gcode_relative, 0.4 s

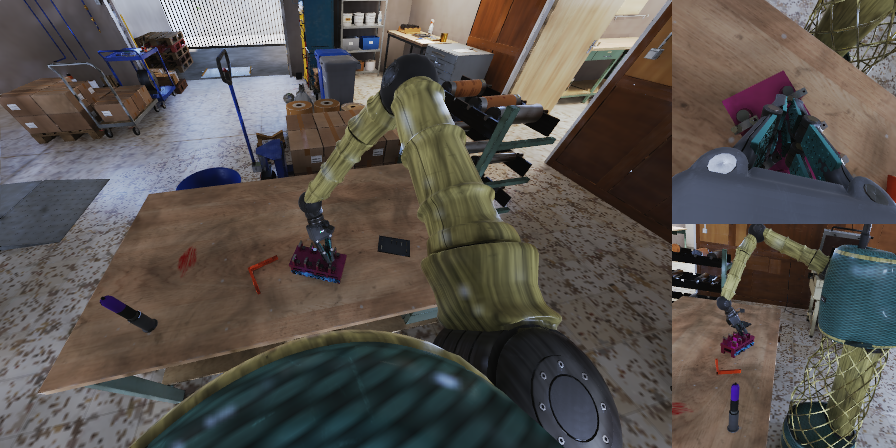R 597 -242 869, -54 -3 -84, -6 100 1, 6. Base. Head -27 47. Camera 121 -37 1615, 61 -31 -73, -45 -89 0

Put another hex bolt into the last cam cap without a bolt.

G91 G1 X0.1 Y0.2 Z-0.7 A-0.2 B-0.3 C-0.1 S11.5
